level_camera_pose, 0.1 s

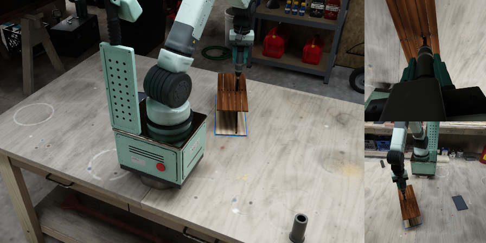R 228 726 1448, -1 100 0, 100 1 -8, 31. Camera 1003, -1 58 81, 100 1 0
R557682612499600500600501492031

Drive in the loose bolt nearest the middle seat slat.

R557681612500600500600500492000
